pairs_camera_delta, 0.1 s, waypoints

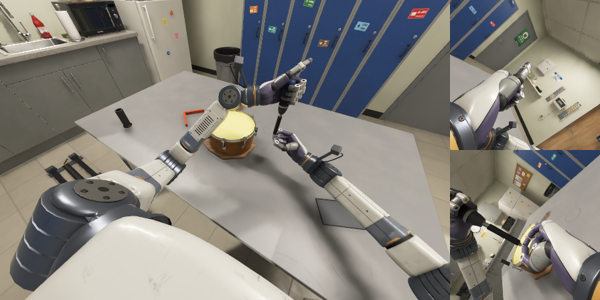R 178 -50 578, -97 -25 4, 22 -73 65, 0, tips 18 41 105, 20 54 107, 7 45 63, -10 43 56, -22 42 51. L 228 -154 398, 73 43 -52, -66 64 -39, 0, tips 66 -95 80, 22 -36 67, 5 -33 65, -11 -31 63, -27 -37 69. Base. Head 32 48. Camera 559, 0 -67 -74

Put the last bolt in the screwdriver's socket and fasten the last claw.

R: position x=+0 y=+0 z=+0 grip=+1 thumb thumb_x=+2 thumb_y=+12 thumb_z=-8 index index_x=+2 index_y=-15 index_z=-12 ring ring_x=+0 ring_y=+0 ring_z=+0 little little_x=+1 little_y=-1 little_z=+0 | L: position x=+0 y=+0 z=+0 rotation rx=+0.1 ry=-0.1 rz=+0.1 thumb thumb_x=-1 thumb_y=-1 thumb_z=+0 index index_x=+0 index_y=+0 index_z=-4 middle middle_x=+0 middle_y=-3 middle_z=-5 ring ring_x=+0 ring_y=-3 ring_z=-5 little little_x=+0 little_y=-2 little_z=-1 | base forward=+0 left=-1 turn_left=+0.0 | head pan=-0.5 tilt=+0.0
